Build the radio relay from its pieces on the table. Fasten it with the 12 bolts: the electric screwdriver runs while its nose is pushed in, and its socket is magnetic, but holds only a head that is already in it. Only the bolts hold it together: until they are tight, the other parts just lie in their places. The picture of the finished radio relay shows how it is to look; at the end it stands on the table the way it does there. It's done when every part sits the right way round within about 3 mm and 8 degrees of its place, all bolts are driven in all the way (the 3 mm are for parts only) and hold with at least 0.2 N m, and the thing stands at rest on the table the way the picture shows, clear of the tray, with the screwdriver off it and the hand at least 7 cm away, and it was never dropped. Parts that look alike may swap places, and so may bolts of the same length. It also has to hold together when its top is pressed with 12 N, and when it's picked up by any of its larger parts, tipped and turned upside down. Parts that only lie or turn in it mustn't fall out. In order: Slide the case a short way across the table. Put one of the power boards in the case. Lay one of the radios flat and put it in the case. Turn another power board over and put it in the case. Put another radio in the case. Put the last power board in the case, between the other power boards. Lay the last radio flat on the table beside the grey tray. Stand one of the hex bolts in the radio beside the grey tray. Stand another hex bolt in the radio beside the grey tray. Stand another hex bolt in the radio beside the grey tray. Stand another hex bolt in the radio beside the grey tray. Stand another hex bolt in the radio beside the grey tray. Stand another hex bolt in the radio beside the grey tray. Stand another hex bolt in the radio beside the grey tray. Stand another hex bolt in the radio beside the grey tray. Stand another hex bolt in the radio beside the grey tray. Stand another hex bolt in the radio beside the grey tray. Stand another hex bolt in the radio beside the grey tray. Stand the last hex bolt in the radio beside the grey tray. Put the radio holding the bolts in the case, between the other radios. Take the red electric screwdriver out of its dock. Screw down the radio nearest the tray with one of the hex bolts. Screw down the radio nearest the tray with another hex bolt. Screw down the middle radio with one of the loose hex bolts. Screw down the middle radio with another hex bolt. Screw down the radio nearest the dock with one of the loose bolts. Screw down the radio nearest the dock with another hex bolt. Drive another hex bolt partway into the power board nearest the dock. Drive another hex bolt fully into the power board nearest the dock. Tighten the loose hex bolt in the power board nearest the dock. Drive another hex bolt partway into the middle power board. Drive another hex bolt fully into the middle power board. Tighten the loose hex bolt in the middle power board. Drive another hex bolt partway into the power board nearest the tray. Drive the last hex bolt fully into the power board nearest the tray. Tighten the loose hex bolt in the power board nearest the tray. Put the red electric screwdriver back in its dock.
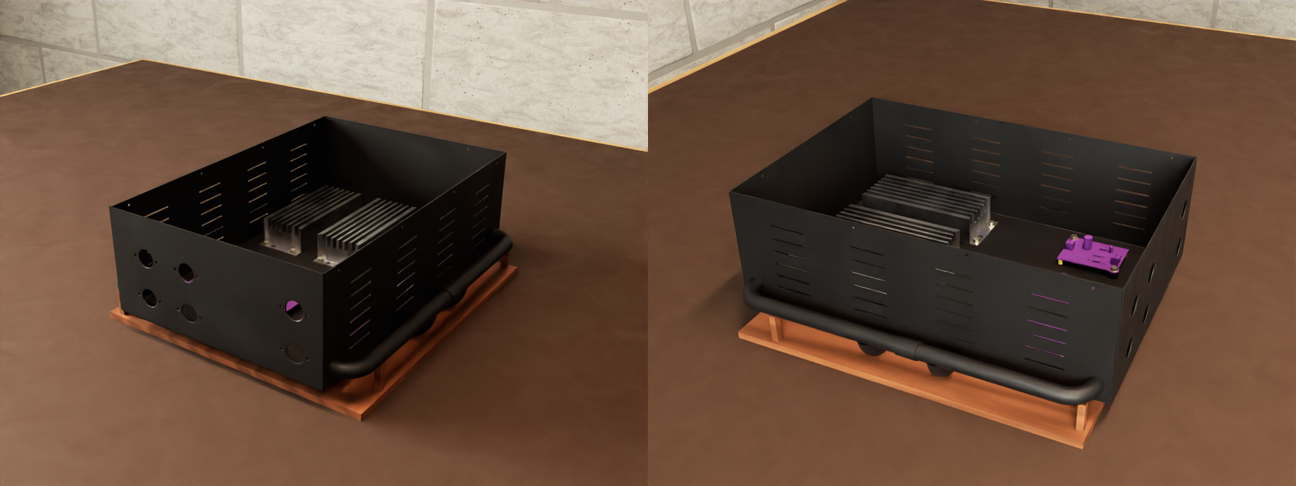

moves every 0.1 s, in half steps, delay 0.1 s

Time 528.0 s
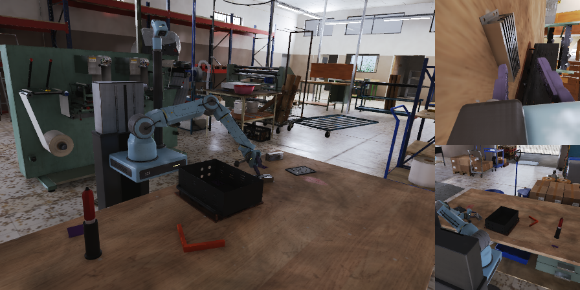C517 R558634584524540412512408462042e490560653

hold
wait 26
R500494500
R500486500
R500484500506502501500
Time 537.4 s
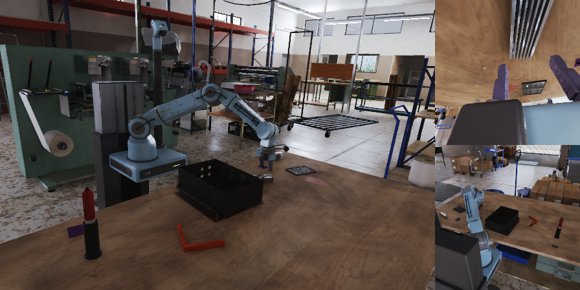C517 R569625570517598509455500590059e495539598

R503496495500524498500
R505498497500518498500
R503500496500512498500
R500500500500506500500
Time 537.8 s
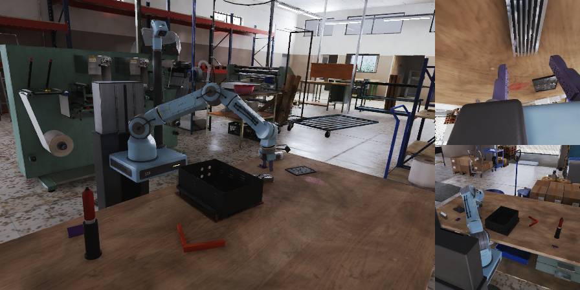C517 R570625569520598506471500596059e495539600

hold
R500500500
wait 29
R500500500500498500500
R500500502500492500500
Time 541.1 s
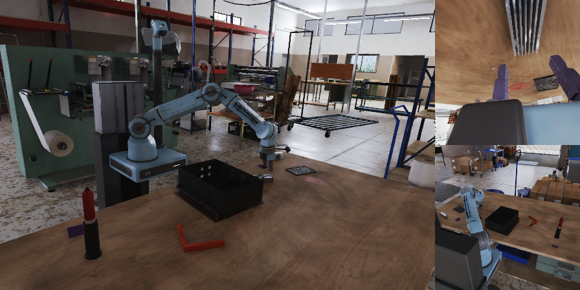C517 R570625569520598506472500596059e495539600

R497500504500484500500
R495500505500476500500
R493500505500470500500
R493500507500466500500
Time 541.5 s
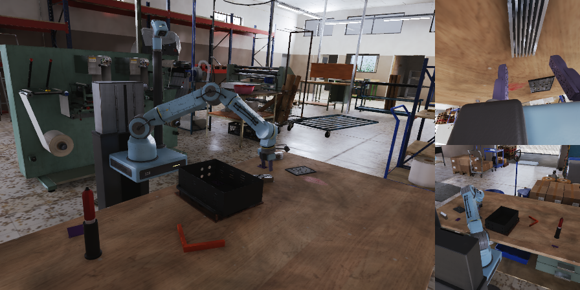C517 R569625570519598508462500592059e495538599

R493500507500464500500
R493502507500462500500
R493502505500462500500
R495500505500464500500
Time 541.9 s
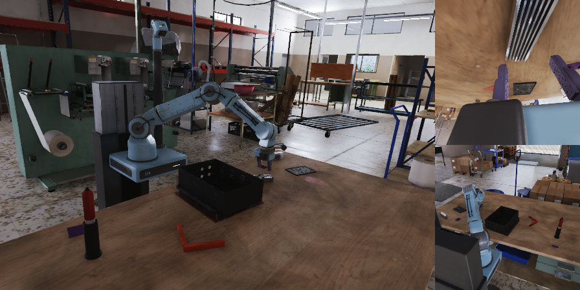C517 R568625571516598513438500578059e494537595

R493500505500464500500
R493500507500464500500
R493500507500464500500
R493500505500464500500
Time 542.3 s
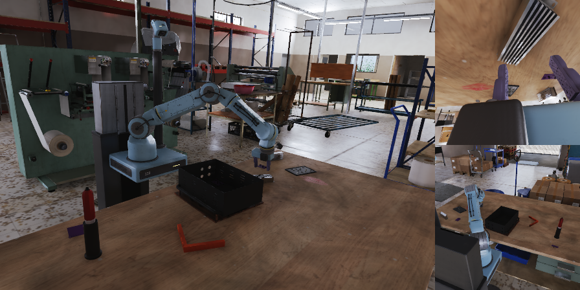C517 R566625572512598517419500558059e493537592

R493500507500462500500
R491500506500462502500
R491500504500464502500
R493500505502464500500
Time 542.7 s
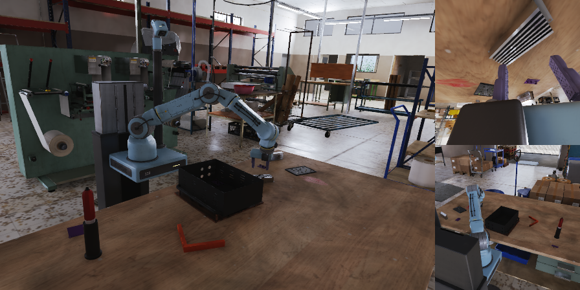C517 R564625574507598519406500533059e493537589

R493500507502464500500
R493500507500464500500
R493500507500464500500
R493500507500462500500
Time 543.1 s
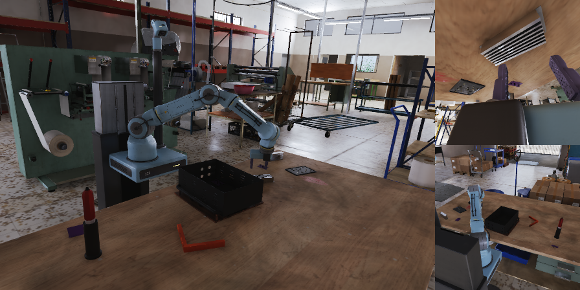C517 R563625575501598521400500506059e493538587

R493502505500464500500
R493502505500464500500
R491502504500464500500
R491500504500464500500
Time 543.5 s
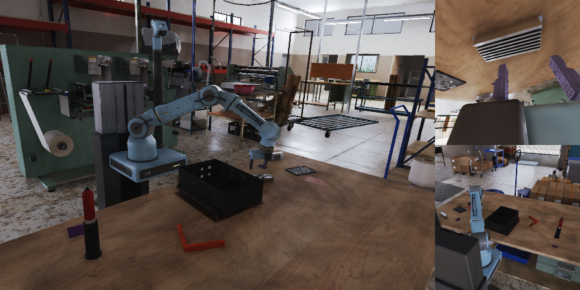C517 R561625576495598520403500478059e493539586

R491500504500462500500
R493500505500462500500
R493500505500464500500
R491500504500464500500
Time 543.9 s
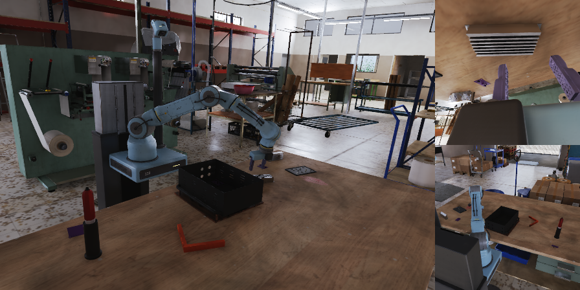C517 R559625577490598519413500451059e493539585

R491500502500464500500
R493500503500464500500
R493500505500462500500
R493500505498462500500
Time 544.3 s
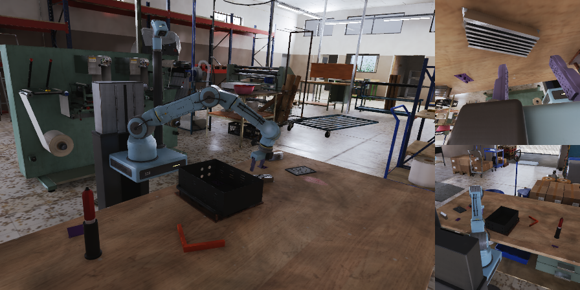C517 R558625578485598515429500429059e493539585

R493500505498464500500
R493500505500464500500
R493500505500464502500
R491500504500464502500
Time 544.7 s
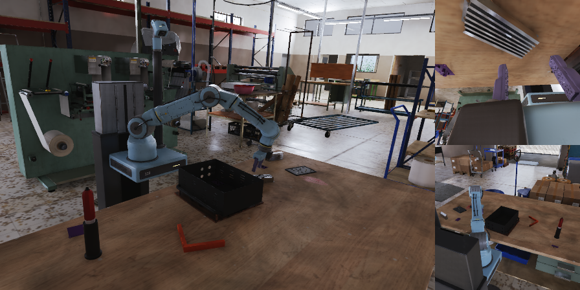C517 R556625579482598510452500412059e493538585

R491500504500464500500
R493500505500464500500
R495500505500464500500
R495500505500462500500
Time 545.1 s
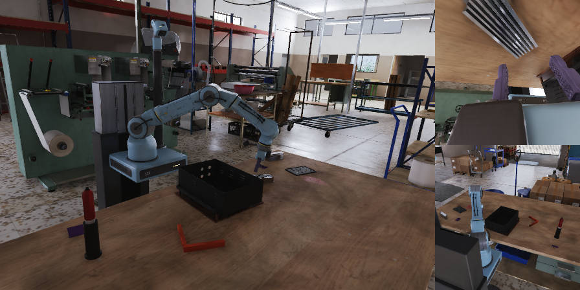C517 R554625580479598504478500402059e493538586

R493500503500462500500
R493500505500464500500
R493500503500468500500
R495500503500470500500
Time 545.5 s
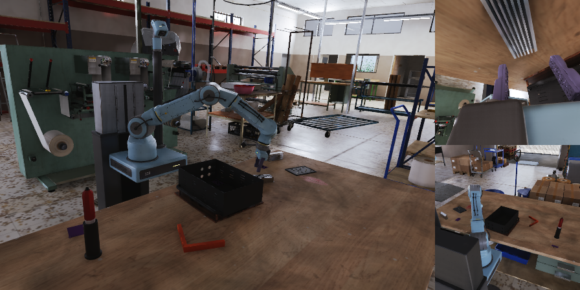C517 R553625581479598498507500400059e492536587

R498502502500476500500
R498500502500486500500
R498500500500492500500
hold
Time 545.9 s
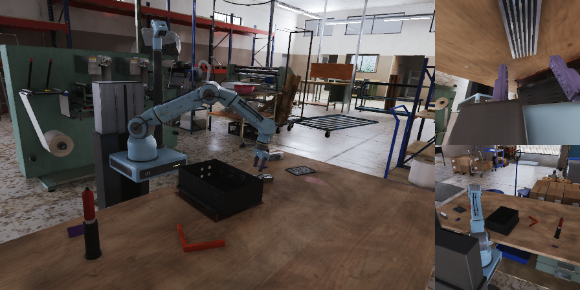C517 R552625581479598495524500403059e492535587

hold
hold
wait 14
R500500500500500500494
R506504501
